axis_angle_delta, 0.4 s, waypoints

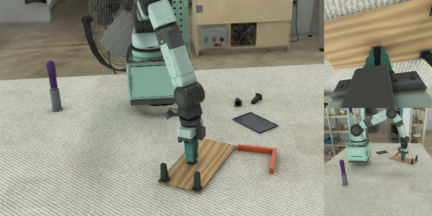R 473 91 32, -4 2 -100, 87 -50 -4, 16. Camera 1819 -7 840, -91 0 -42, 3 100 -4

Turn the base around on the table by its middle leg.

position: 0.3 -3.1 0.1; rotation: -0.01 0.01 -1.00 11.3; gripper: 0.0
